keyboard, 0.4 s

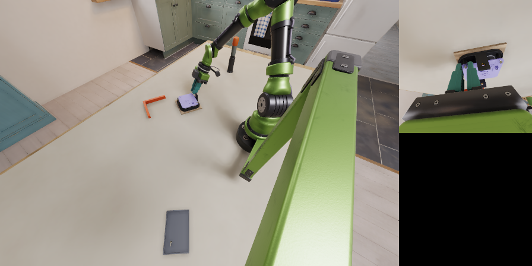R -30 481 651, -39 91 -15, 38 1 -92, 13. Camera 1297, 0 81 59, 100 0 0

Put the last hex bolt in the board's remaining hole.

> a6 r50 s57 i1 e7 l5 z15
